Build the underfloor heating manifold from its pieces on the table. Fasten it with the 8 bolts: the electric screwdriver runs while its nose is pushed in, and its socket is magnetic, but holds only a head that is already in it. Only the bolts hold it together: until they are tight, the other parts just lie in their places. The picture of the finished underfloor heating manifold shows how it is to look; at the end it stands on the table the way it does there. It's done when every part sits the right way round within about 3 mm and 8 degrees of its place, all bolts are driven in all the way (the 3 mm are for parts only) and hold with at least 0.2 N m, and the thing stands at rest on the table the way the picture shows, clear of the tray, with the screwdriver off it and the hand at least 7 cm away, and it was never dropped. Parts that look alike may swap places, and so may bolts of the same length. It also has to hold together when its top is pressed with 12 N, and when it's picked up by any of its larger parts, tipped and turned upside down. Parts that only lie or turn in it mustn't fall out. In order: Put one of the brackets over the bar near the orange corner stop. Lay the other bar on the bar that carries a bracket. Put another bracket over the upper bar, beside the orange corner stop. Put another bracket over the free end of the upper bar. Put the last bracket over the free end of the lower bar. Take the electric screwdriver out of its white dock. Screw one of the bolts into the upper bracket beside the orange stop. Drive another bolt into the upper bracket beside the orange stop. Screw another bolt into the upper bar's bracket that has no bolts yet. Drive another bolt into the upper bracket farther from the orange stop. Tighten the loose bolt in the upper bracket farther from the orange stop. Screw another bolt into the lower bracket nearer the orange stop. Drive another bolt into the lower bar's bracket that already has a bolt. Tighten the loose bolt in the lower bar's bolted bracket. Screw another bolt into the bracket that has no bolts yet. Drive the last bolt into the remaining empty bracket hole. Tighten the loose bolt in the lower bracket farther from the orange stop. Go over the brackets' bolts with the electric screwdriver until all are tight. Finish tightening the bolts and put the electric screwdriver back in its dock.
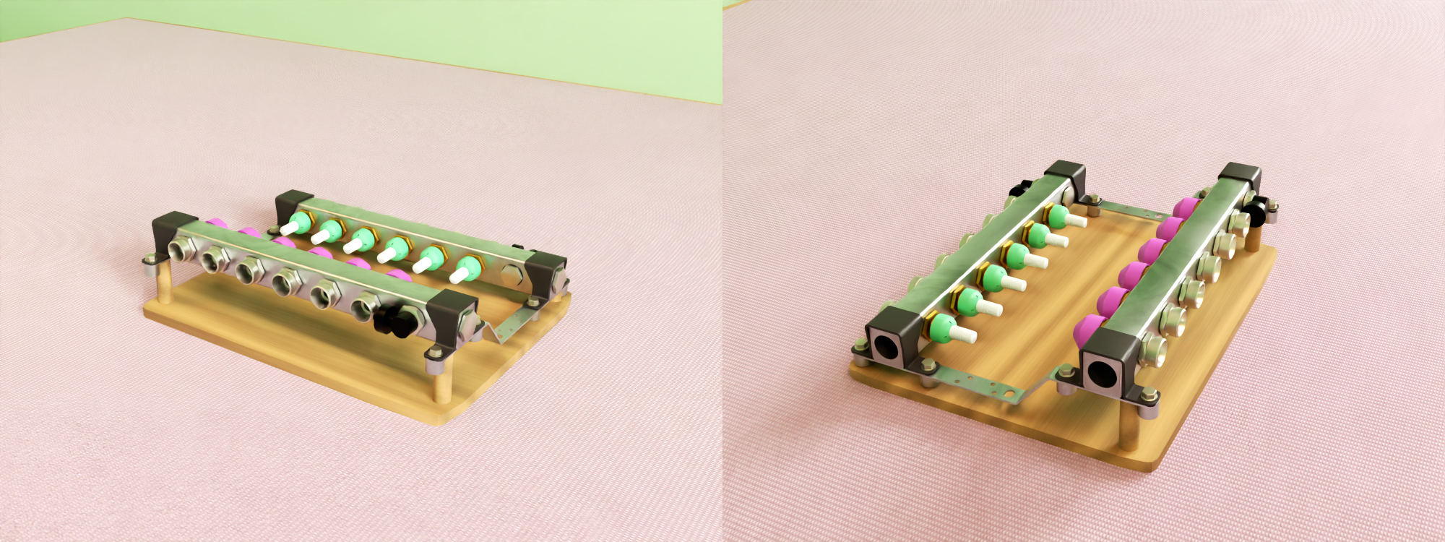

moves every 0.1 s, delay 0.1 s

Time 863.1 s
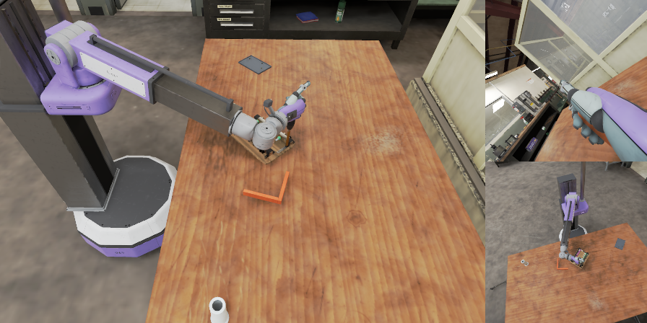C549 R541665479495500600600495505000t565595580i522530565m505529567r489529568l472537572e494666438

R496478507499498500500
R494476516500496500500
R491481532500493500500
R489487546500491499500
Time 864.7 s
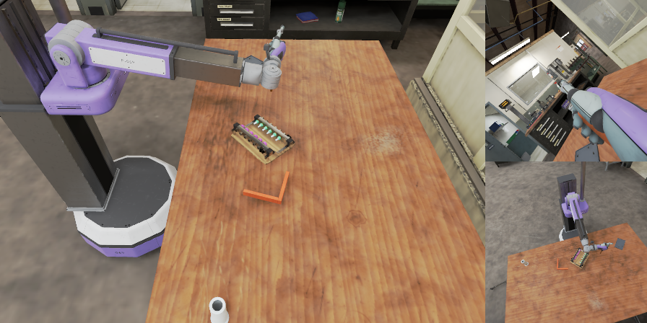C549 R520656553446500584584495554000t565595580i522530565m505529567r489529568l472537572e499658497

R483499554499489500500
R483500555499489500500
R483500555499489499500
R483500555500489499500
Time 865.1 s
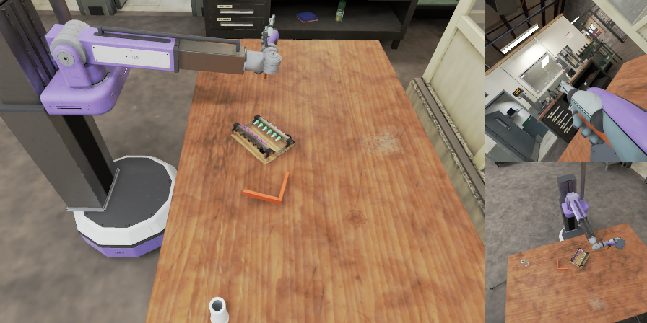C549 R513656575433500574574495567000t565595580i522530565m505529567r489529568l472537572e501658517

R482501555500488499500
R481502555499488500500
R481502554499489500500
R480501554499489499500
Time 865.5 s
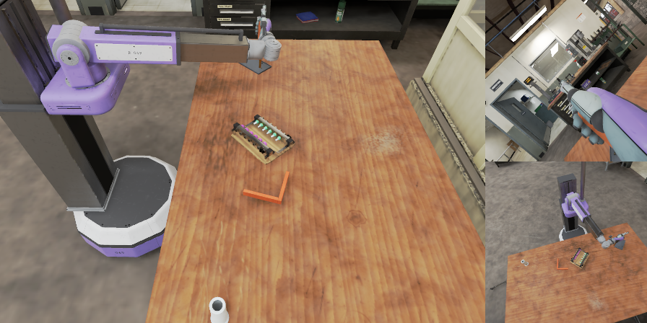C549 R505657598422500562562495578000t565595580i522530565m505529567r489529568l472537572e502659539

R480503554500489499500
R480505552500489499500
R481507551500490499500
R483508546499491499500
